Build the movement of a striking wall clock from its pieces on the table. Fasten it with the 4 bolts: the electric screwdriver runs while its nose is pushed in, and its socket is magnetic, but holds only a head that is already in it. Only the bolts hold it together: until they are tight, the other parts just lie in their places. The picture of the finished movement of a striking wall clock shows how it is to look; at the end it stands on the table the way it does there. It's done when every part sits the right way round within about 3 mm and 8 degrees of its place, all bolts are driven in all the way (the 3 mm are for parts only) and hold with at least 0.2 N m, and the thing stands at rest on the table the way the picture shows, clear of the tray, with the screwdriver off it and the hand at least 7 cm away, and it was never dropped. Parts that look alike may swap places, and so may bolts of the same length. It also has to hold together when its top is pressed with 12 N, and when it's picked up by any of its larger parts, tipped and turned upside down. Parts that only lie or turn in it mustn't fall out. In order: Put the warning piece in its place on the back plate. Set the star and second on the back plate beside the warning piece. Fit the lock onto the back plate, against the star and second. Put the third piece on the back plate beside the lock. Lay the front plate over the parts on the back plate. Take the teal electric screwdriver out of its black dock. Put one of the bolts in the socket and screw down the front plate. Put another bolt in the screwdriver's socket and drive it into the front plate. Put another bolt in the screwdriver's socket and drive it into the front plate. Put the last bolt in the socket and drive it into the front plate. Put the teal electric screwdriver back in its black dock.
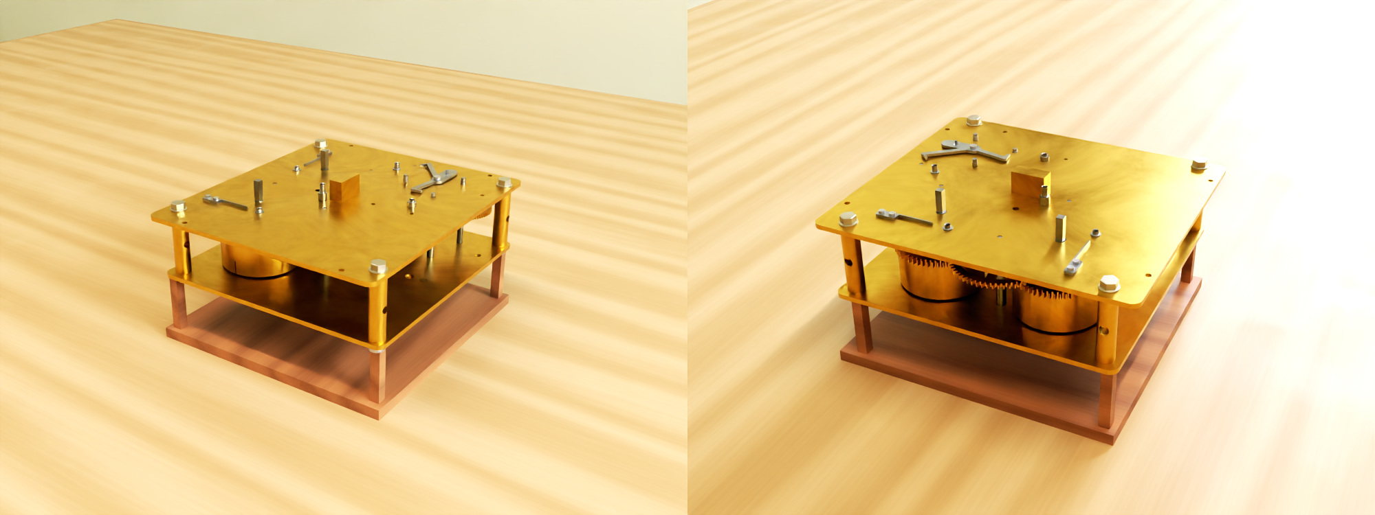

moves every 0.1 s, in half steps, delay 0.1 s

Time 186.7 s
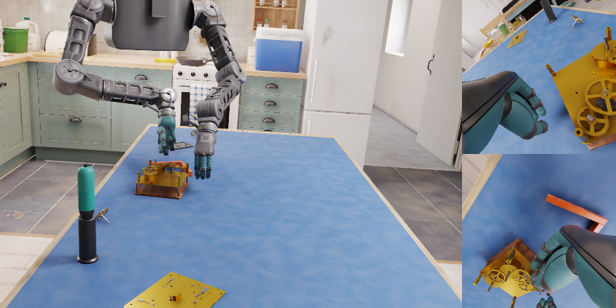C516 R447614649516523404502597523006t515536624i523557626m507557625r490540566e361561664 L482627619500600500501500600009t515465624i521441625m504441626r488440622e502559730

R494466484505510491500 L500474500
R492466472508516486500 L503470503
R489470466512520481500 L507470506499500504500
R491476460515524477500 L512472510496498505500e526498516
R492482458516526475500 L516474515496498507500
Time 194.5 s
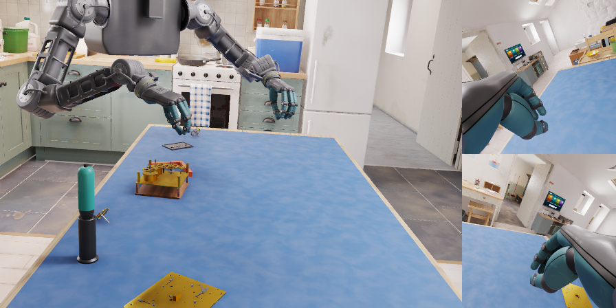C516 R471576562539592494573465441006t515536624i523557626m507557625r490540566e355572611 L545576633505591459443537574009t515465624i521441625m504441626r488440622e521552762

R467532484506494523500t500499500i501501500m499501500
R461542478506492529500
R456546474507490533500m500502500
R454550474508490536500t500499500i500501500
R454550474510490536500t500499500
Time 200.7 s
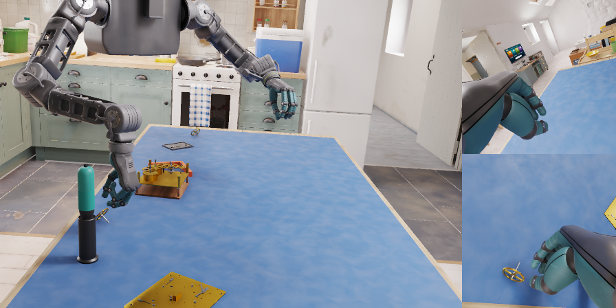C516 R427621542440579514572561467011t515533624i524560626m507559626r490540566e363557589 L545576633505591459443537574009t515465624i521441625m504441626r488440622e521552762

R496528520503502497500
R493526517
R492524512502500499500
R491518508
R490516505
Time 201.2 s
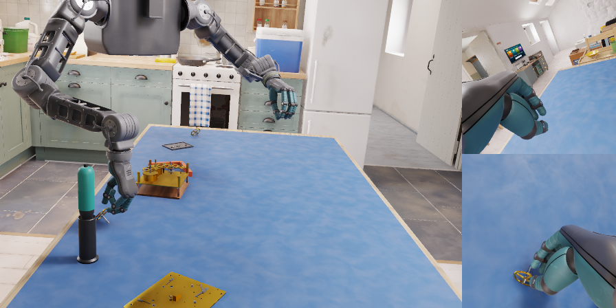C516 R425628546441579516573560468011t515533624i524560626m507559626r490540566e361559592 L545576633505591459443537574009t515465624i521441625m504441626r488440622e522552762

R491512502
R492510500
R494508500
R496506501
R499504502
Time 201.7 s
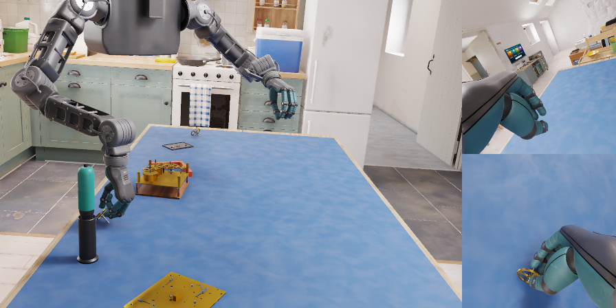C516 R423631547441579516573560468011t515533624i524560626m507559626r490540566e360560593 L545576633505591459443537574009t515465624i521441625m504441626r488440622e522552762

hold
hold
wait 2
Rt500505500i500494500m500494500
hold
Ri500494500m500494500
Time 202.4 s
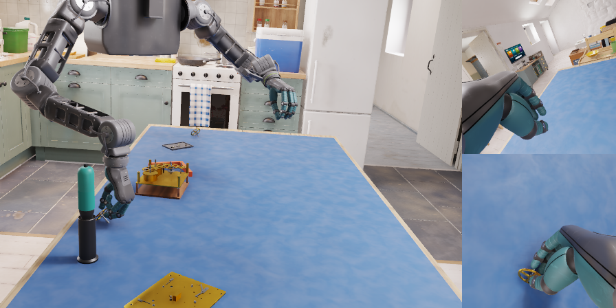C516 R423632547441579516573560468009t515534624i524559626m507558626r490540566e360560593 L545576633505591459443537574009t515465624i521441625m504441626r488440622e521552762

Rt500504500i500495499m500495499
Rt500504500i500496500m500497500
Rt501503499i499498499m499498499
Rt501507497i498497498m499497498r500501498
Rt501511495i498495497m499495496r500500497
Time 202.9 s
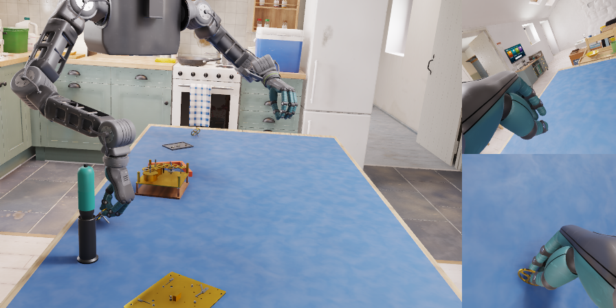C516 R423632547441579516573560468000t515538625i524552626m507552626r490540566e360560593 L545576633505591459443537574009t515465624i521441625m504441626r488440622e521552762

Rt501511496m500495497
Rr500500497
Rr500500497
Rt501509497
Rr500500497
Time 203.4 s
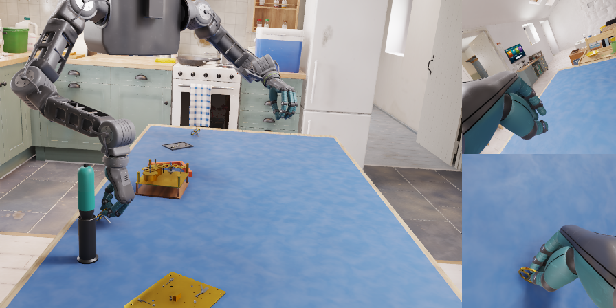C516 R423632547441579516573560468000t515540624i523552625m507552625r490540561e360560593 L545576633505591459443537574009t515465624i521441625m504441626r488440622e521552762

R500496500
R500494500r500501497
R502486499
R502478499r500501498
R505460497r500501499
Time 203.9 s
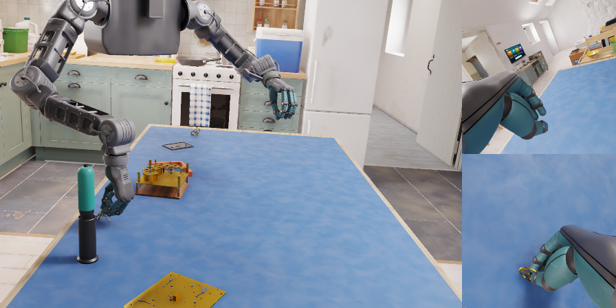C516 R423630547441579517573561468000t515540624i523552625m507552625r490541557e359560593 L545576633505591459443537574009t515465624i521441625m504441626r488440622e522552762

R505444497r500501499
R505426497r500502499
R507414496
R507402496
R509398497
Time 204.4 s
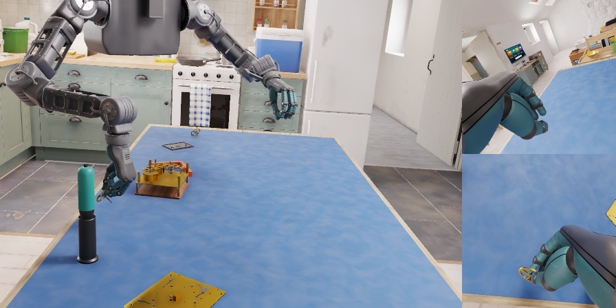C516 R424614547442580516573560468000t515540624i523552625m507552625r490543556e357556589 L545576633505591459443537574009t515465624i521441625m504441626r488440622e522552762

R507406498t500509497
R509418498
R506438500
R504458501
R502480501t501509497
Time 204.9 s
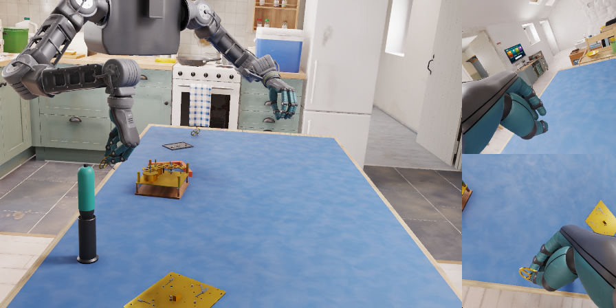C516 R427592546442580516573560468000t514540623i523552625m507552625r490544556e358551585 L545576633505591459443537574009t515465624i521441625m504441626r488440622e521552762

hold
R500500500
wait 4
Lt501501500i500499500
Lt500509502i499489503m500506495r500503498
Lt500524503i498473503m501516479r501515487
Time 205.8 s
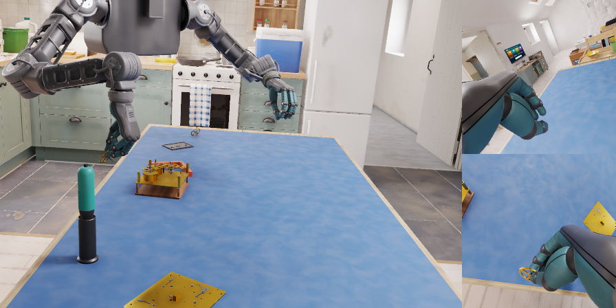C516 R427589546441579516573561468000t515540623i523552625m507552625r490544556e358550584 L545576633505591459443537574010t515465624i521441626m504441625r488440622e521552762

Lt500538500i497461499m502518461r502520469
Ri499496499 Lt500538497i495465496m502509457r502515456
Lm501501473r501504460
Lr500500479
Lm500499496r500501493
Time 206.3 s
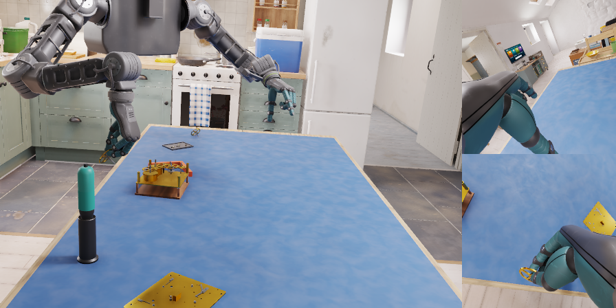C516 R427589546441579516573561468000t515540623i523552625m507552625r490544556e358550584 L545576633505591459443537574068t515510624i516396624m506458577r490460572e521552762

Lm500499497r500500496
Lt500498501i499501501r500499497
Lt500485501i499517499
Lt500486501
Lt500488500i500512499
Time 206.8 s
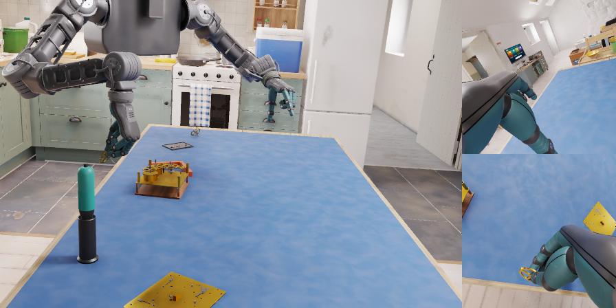C516 R427589546441579516573561468000t515540623i523552625m507552625r490544556e358550584 L545576633505591459443537574059t514505624i515406625m506457574r490460566e521552762

Li501510488
Lt500499497i501511484
Lt501495494i501510486
Lt501489486i501509494
Lt501489484i501510499
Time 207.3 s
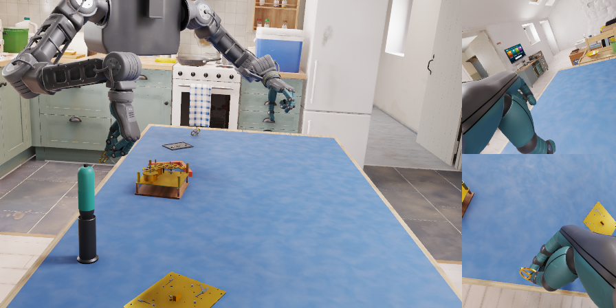C516 R427589546441579516573561468000t515540623i523552625m507552625r490544556e358550584 L545576633505591459443537574038t516493621i516424608m506457574r490460566e521552762

Lt501490488i502512500
Lt501491494i502512500
Lt501490498i501506500
Lt501490499i500505499
Lt501492500
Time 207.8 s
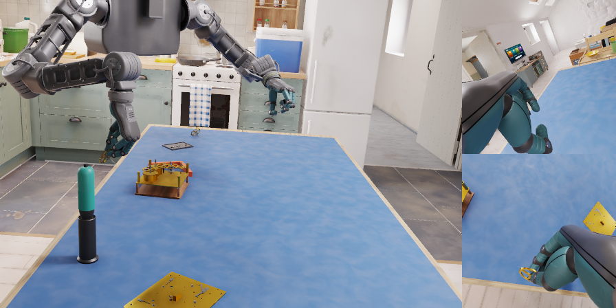C516 R427589546441579516573561468000t515540623i523552625m507552625r490544556e358550584 L545576633505591459443537574013t517476606i518439608m506457574r490460566e521552762

Lt500492500i500502500
Lt500498500i501503499
Lt500495497i502509496m500500498r500500498
Lt501488493i503515491m500500497r500500497
Lt502485492i503514491m500500497r500500497
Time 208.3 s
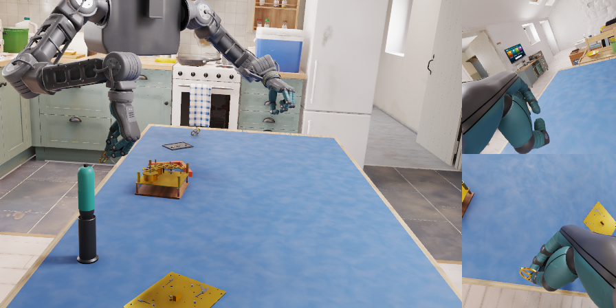C516 R427589546441579516573561468000t515540623i523552625m507552625r490544556e358550584 L545576633505591459443537574000t518467605i520446605m506457573r490460565e521552762

Lt500501502i498492504m500500502r500500501
Lt499503503m500500502
Lm500500502
Lt500502502m500500501r500500501
hold
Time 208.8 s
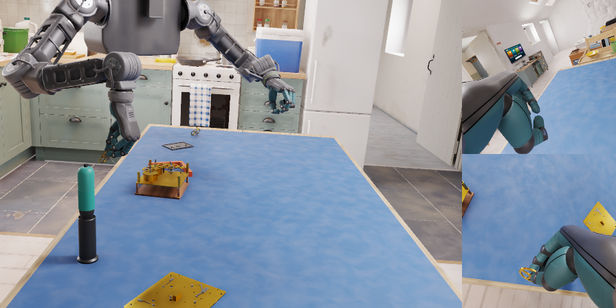C516 R427589546441579516573561468000t515540623i523552625m507552625r490544556e358550584 L545576633505591459443537574001t518465606i518441608m506457574r490460566e521552762

hold
B501499502
B503498507
B505495514
B508492522
B511489529
B513485535
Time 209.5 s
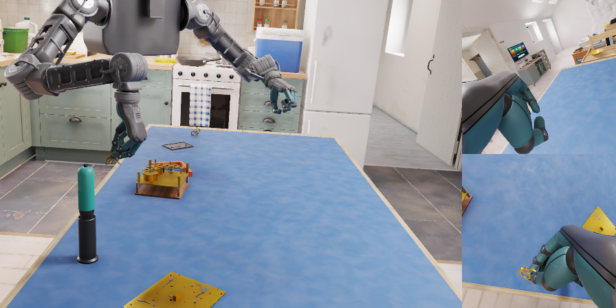C516 R432589544441579514574561471000t515540623i523552625m507552625r490544556e363550580 L547576636507591459441537572001t518465606i518441608m506457574r490460566e519552763

Rt500508497 B516482541
B519479548
B520475554
B521471559
B523467564
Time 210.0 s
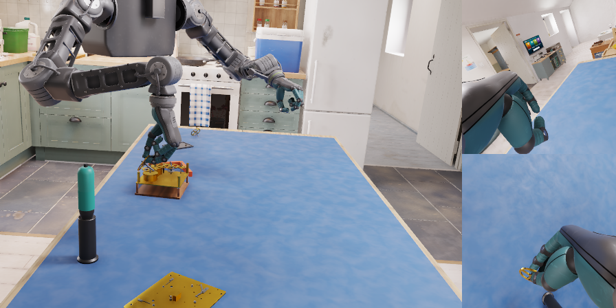C516 R456589536439579505578561483000t514540623i523552625m507552625r490544556e382550560 L555576644513591460430537561001t518465606i518441608m506457574r490460566e507552766

B524462568
B523457573
B522453576
B522449580
B520445582
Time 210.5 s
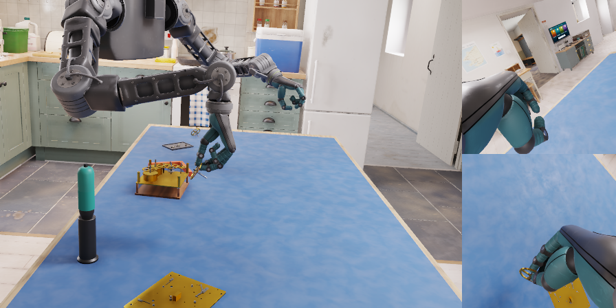C516 R491589528440579489579561503000t514540623i523552625m507552625r490544556e413550532 L559576658523591465417537542001t518465606i518441608m506457574r490460566e482552763

B517441584
B513439586
R500500500501500498500m499495498 B510437587
B506436588
B502436587
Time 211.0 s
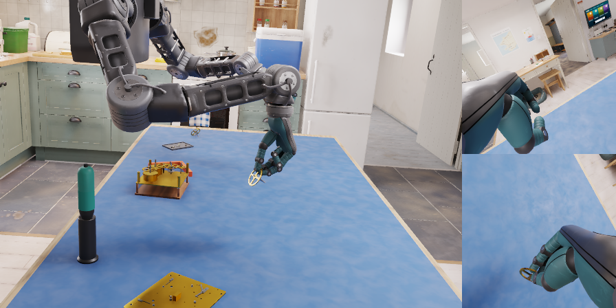C516 R530589526447579470574560530000t514540623i523552625m506552625r490544556e459550502 L551576671533591475408537511001t518465606i518441608m506457574r490460566e438552742

B498437586
B494439585
B490442583
B487446581
B485449578
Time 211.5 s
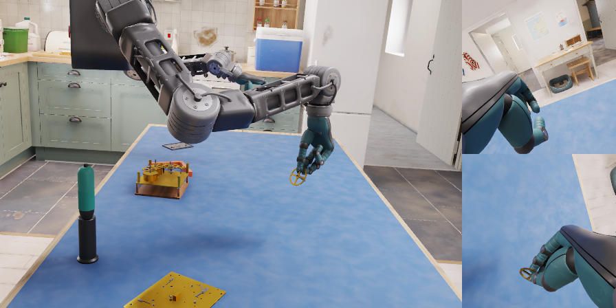C516 R552589533458579456563560549000t514540623i523552625m506552625r490544556e486550491 L531576679539591485408537485001t518465606i518441608m506457574r490460566e406552718

B484453574
B482458570
Ri499495498 B481463566
B482467561
B483472555
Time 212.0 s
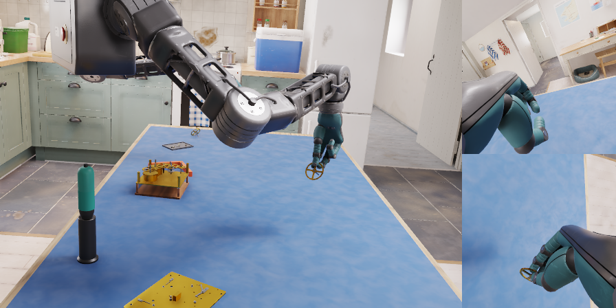C516 R562589548472579446546560565000t514540623i523551625m506552625r490544556e513550489 L500576682541591497416537459001t518465606i518441608m506457574r490460566e368552681

B484476550
Ri499496499 B485480544
Rt501508498 B487484538
B489488531
Ri499496498 B491491524
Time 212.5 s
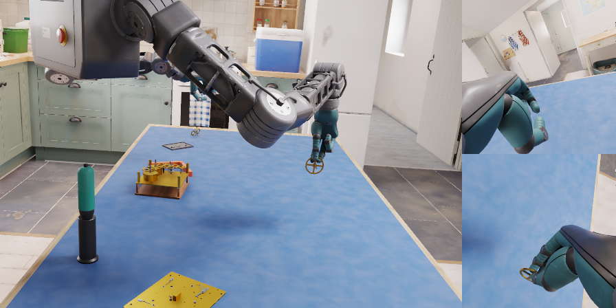C516 R563589559481580442535560572000t514540623i523551625m506552625r490544556e522550492 L481576681542591503424537447001t518465606i518441608m506457574r490460566e352552663

Rt501509497 B494493517
B497496510
hold
hold
hold
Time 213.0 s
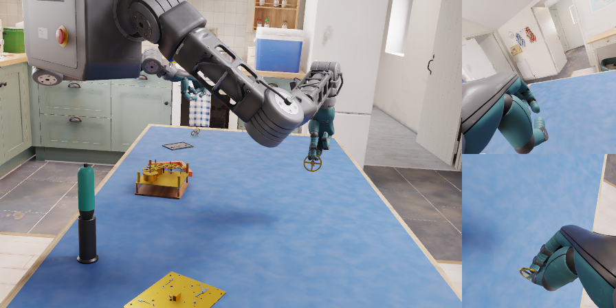C516 R562589564484580442531560574000t514540624i523551625m506552625r490544556e525550495 L474576681541591506427537442001t518465606i518441608m506457574r490460566e346552656

hold
hold
hold
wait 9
R497502503502500501500 L500502500
R494504507505500504500 L499504498501500502500
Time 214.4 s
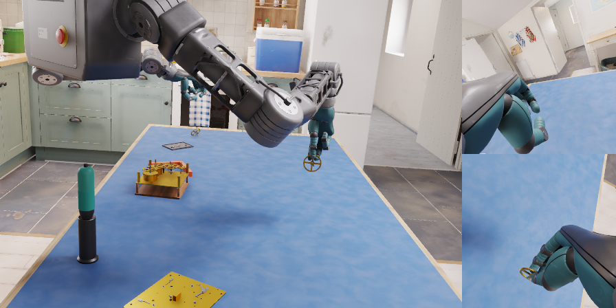C516 R562589564484580442531560574000t514540624i523551625m506552625r490544556e525550494 L474576681541591506427537442001t518465606i518441608m506457574r490460566e346552656

R486510512512502508500 L497508495503500503500
R479518521519504512500 L498510493503500505500
R471524529525504516500 L497514491504498507500
R465526533528504519500 L495516490506498508500
R463526535530504519500 L493522488508498509500
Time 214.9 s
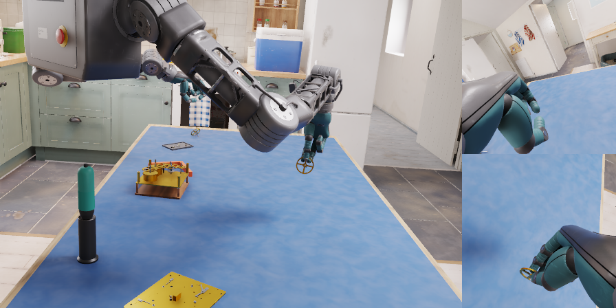C516 R558593568476585453528553580000t514540624i523551625m506552625r490544556e522553494 L473578680538592508426535443001t518465606i518441608m506457574r490460566e347553655

R460528536531504522500 L491524487508500509500
R459528538529504523500 L493524488508500507500
R459528540528504525500 L491526489508500507500
R456530541527502527500 L491526487508500507500
R453530540525502528500 L489526486508500507500
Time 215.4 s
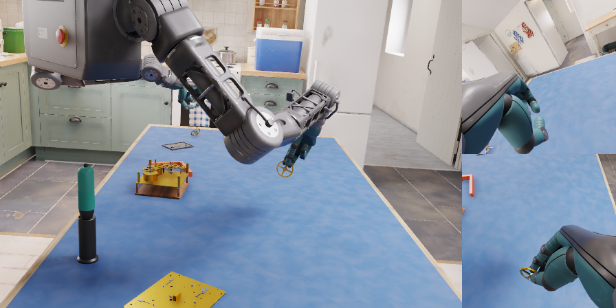C516 R546600579457587477522535591000t514540624i523551625m506552625r490544556e515561494 L471585677531594515424534445001t518465606i518441608m506457574r490460566e346556653

R450530541523502528500 L489524486508500507500
R450528541521502529500 L489526486508500507500
R448528543518502532500 L489526486507500506500
R443526546515502534500 L488524486507500506500
R438526546511502534500 L485522487509500505500
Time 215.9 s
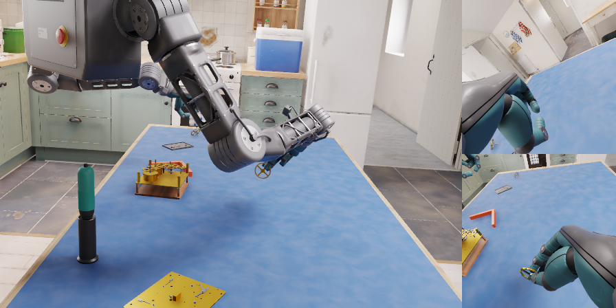C516 R533607591435576494516521596000t514540624i523551625m506552625r490544556e506569500 L468591674526594522422534447001t518465606i518441608m506457574r490460566e345558650

R436524546506502535500 L485524487509502505500
R434520545500502535500 L488524486507502504500
R434516545494504536500 L487524488507502504500
R437514542488504534500 L486524485508502502500
R439512536483504530500 L484526485510502503500
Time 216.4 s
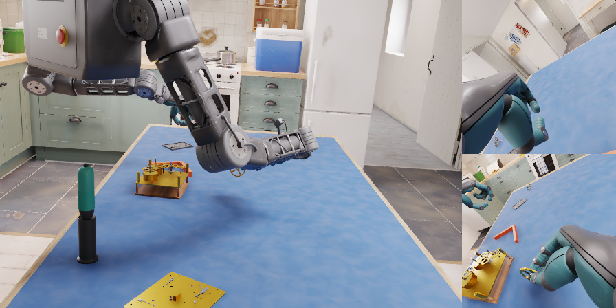C516 R515612603414551498512523597000t514540624i523551625m506552625r490544556e499574510 L465597670522593528420534451001t518465606i518441608m506457574r490460566e343559646

R442508533477506527500 L486524485508504502500
R443504529474508526500 L485524487508504502500
R446500526472508523500 L483524489508504502500
R451498523471508521500 L484524485508502502500e486498492
R456496520470510518500 L486522485506504502500
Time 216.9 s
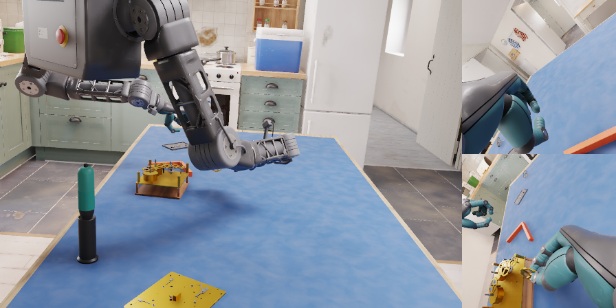C516 R499613611404527496508545589000t514540624i523551625m506552625r490544556e494576517 L460604667521591535418536456001t518465606i518441608m506457574r490460566e339560643

R461496518468510516500 L486522485506504502500
R462496516468510516500 L484524485506504502500
R464492514468510516500e502500501 L484524485508504500500
R465492513467512513500 L483522487508504500500
R470492510467512511500 L482522484506504500500
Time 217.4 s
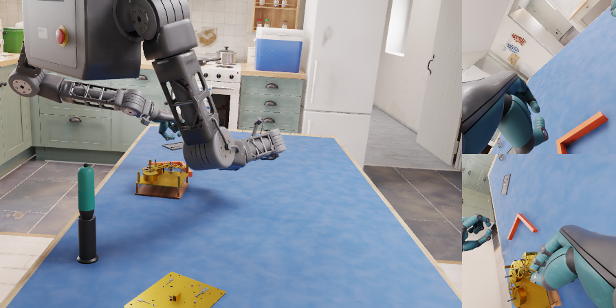C516 R487610616400510500507572569000t514540624i523551625m506552625r490544556e492577519 L456610663521589540416537462001t518465606i518441608m506457574r490460566e334560639

R468492509467514511500e496502499 L482524484504506499500
R468490509467514511500 L484524485504506499500
R471490506467514511500 L484522483506506500500
R471492506467514511500 L484522483
R469492505466514511500 L482522482504504499500
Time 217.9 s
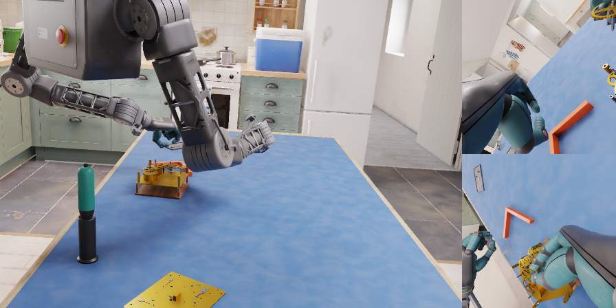C516 R480608619400502509506588547000t514540624i523551625m506552625r490544556e491577519 L452616659523587543414539467001t518465606i518441608m506457574r490460566e331560636

R471490506466514509500e497502497 L484520483504506499500
R474490505469516507500t501508497e509498490 L484520483504506499500
R477490501469516507500 L486522485504506499500
R477494501471514508500 L486522483502506499500
R477502501473512507500 L486524483502506499500
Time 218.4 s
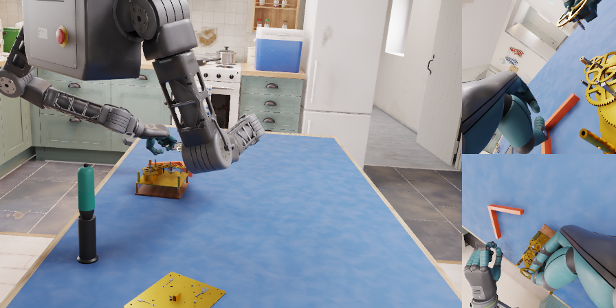C516 R472605620403499524502599515000t514541623i523551625m506551625r490544556e490578517 L447622654526585546413541474001t518465606i518441608m506457574r490460566e327560631

R483510501479510506500t501506498 L486522483502506501500
R490518499486506504500 L488520486502504501500
R494520498493504502500 L490514491502504499500
R498516499 L493510494
R501512498 L497504495
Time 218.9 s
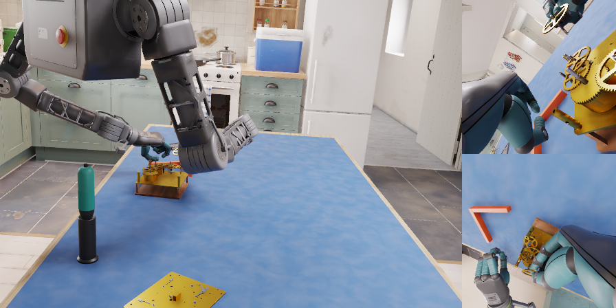C516 R469608621405499531499600501000t514541623i523551625m506550624r490544556e488578518 L444626651529584546412542478001t518465606i518441608m506457574r490460566e326560628

R502504501
hold
hold
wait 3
Rt500506498
hold
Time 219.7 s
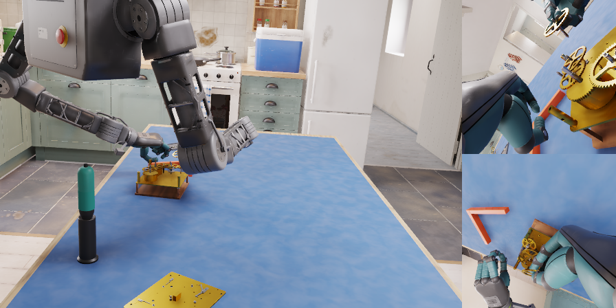C516 R469610621405499531499600501000t514541623i523551625m506550624r490544556e488578518 L444627650529584546412542478001t518465606i518441608m506457574r490460566e325560627

hold
hold
hold
Ri499496498
hold
hold
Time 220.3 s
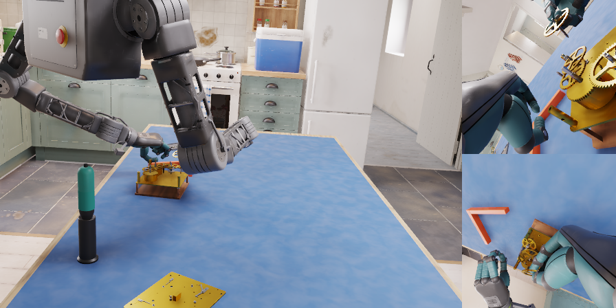C516 R469610621405499531499600501000t514541623i523551625m506550624r490544556e488578518 L444627650529584546412542478001t518465606i518441608m506457574r490460566e325560627

hold
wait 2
R499502502496500501500t501506499
R497504503491500503500e510496509
R494508507484500506500e518490516
R494514507477500508500t502507498e525488522
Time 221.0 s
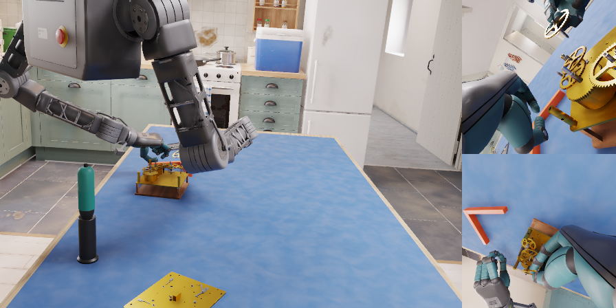C516 R469610621405499531497600497000t513542624i523550624m506550624r490544556e489578519 L444627650529584546412542478001t518465606i518441608m506457574r490460566e325560627

R491518508475500507500i499496499m500497499
R492522506475500507500e519488529
R493524504481500507500i499495499
R499524502488500505500m500497499e516490517
R498524501t501506498
